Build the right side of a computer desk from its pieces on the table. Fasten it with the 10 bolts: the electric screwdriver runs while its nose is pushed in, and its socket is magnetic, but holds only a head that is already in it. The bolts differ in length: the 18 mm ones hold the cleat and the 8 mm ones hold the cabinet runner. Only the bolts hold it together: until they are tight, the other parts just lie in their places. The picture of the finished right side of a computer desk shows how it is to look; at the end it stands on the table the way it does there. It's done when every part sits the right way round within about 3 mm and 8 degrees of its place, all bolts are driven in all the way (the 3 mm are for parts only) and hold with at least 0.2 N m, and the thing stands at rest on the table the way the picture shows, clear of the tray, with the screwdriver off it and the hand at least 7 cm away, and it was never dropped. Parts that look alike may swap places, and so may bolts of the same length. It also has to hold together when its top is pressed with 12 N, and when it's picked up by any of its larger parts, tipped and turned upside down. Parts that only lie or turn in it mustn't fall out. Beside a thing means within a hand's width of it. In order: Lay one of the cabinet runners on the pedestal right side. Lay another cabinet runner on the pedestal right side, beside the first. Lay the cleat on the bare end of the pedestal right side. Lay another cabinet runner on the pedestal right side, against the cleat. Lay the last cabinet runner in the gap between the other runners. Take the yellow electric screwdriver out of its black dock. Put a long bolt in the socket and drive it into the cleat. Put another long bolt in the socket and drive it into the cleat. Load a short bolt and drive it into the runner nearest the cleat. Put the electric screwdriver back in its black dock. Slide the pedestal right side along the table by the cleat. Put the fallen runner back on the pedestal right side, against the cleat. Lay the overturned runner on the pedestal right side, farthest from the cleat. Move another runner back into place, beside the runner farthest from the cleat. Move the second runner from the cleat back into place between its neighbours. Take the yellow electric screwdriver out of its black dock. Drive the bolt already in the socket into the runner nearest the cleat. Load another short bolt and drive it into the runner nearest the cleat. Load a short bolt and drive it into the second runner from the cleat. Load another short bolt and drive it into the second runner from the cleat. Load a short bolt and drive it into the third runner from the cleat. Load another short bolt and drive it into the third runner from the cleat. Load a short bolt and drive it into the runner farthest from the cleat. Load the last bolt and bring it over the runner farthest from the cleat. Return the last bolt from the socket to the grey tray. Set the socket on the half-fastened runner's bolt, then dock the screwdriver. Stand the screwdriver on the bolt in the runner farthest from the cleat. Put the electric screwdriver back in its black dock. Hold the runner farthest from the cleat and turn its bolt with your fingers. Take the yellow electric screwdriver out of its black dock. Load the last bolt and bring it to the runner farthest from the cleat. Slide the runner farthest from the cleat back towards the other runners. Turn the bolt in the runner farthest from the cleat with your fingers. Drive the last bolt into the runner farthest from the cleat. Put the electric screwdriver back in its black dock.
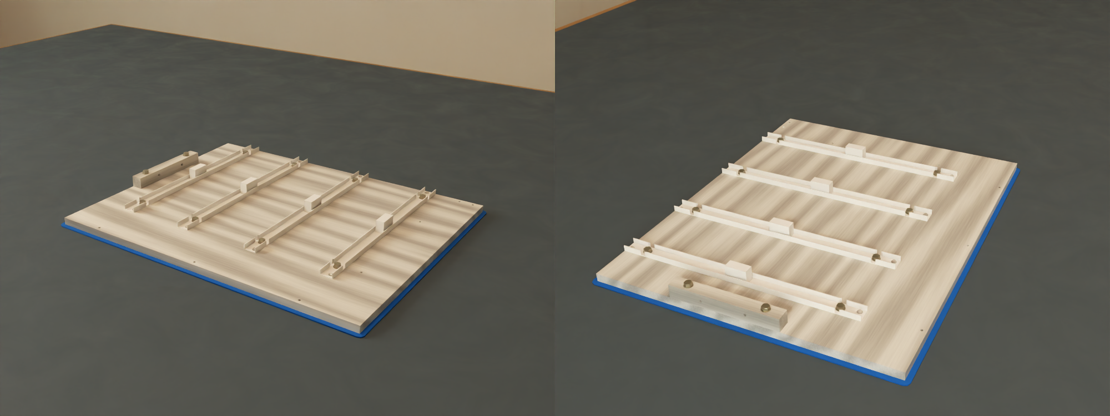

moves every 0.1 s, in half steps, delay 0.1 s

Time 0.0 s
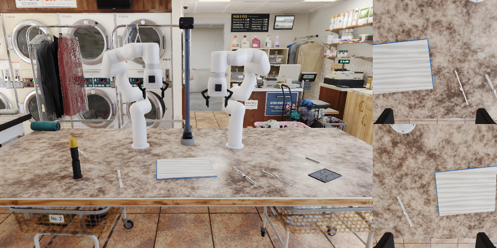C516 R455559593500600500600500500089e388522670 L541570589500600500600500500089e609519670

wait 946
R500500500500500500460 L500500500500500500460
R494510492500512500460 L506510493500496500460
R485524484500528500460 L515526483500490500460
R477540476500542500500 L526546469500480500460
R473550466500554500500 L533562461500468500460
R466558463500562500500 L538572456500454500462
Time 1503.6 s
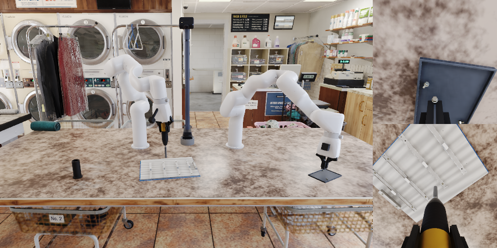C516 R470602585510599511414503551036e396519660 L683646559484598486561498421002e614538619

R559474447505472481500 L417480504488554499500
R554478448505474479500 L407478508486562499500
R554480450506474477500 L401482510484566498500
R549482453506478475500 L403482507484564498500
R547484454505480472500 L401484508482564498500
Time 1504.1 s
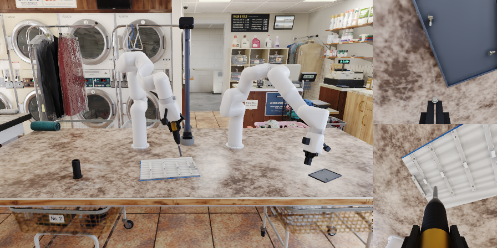C516 R486596572524595520406518528036e419516653 L659640561478596484511486402002e605527629

R548486456505480470500 L397484507480566497500
R543490459505482470500 L401486508480564497500
R540494463508484469500e567534455 L401486508480564497500
R538494464508486467500 L401486508478564497500
R533498469507488471500 L403488509478562497500
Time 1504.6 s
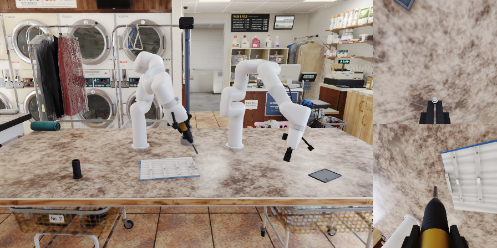C516 R498593561544584531410543513036e445522645 L632636563470594481452469418002e597519641

R525498475504492474500 L401490508476562496500
R520504485503494480500 L401490508474562496500
R516510494 L405490509474560496500
R512516501503500497500 L399492508472562495500
L401494508472560495500
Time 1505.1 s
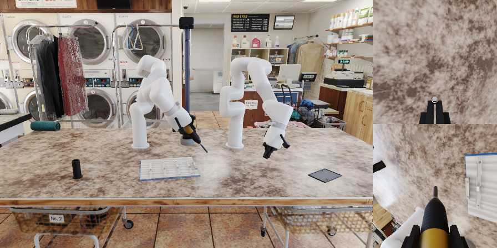C516 R505595556555575537418556508036e451528636 L605633565463591479415458468002e589516652

L401492508472560495500
L399494508471560493500
L401496508468560494500
L403498509468558494500
R500498500 L409498508470554495500
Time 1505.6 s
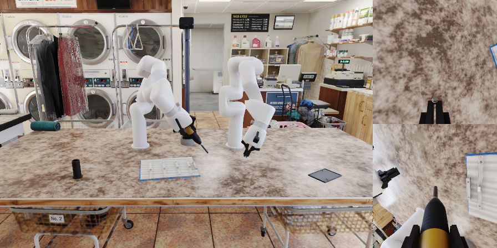C516 R505596557555575537418556509036e451528636 L578632567456587478412463530002e584515660

L422500507475546494500
L437498505476538496500
L441498504478534497500
L439502505478534497500
L424502506473542493500
